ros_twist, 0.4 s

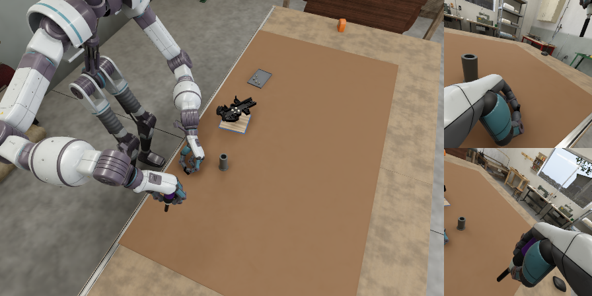R 719 -559 1093, 1 0 -100, 91 42 1, 25, tips 22 37 152, 33 82 154, 9 83 153. L 594 -268 769, -21 -68 -71, -97 22 7, 0, tips 24 -46 132, 27 -71 135, 9 -56 79. Base. Camera 1093 -922 2033, -25 54 -80, 91 42 0

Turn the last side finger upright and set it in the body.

right_twist: {linear: {x: 0.000, y: 0.000, z: 0.000}, angular: {x: 0.00, y: 0.00, z: 0.00}}
right_gripper: {position: 0.010}
right_thumb: {thumb_x: 0.000, thumb_y: 0.000, thumb_z: 0.000}
right_index: {index_x: 0.000, index_y: 0.000, index_z: 0.000}
right_middle: {middle_x: 0.000, middle_y: 0.000, middle_z: 0.000}
left_twist: {linear: {x: 0.004, y: -0.002, z: 0.002}, angular: {x: 0.00, y: 0.00, z: 0.00}}
left_gripper: {position: 0.001}
left_thumb: {thumb_x: 0.000, thumb_y: 0.007, thumb_z: 0.000}
left_index: {index_x: -0.002, index_y: -0.009, index_z: 0.000}
left_middle: {middle_x: 0.000, middle_y: 0.003, middle_z: 0.012}
cmd_vel: {linear: {x: 0.000, y: 0.000}, angular: {z: 0.000}}
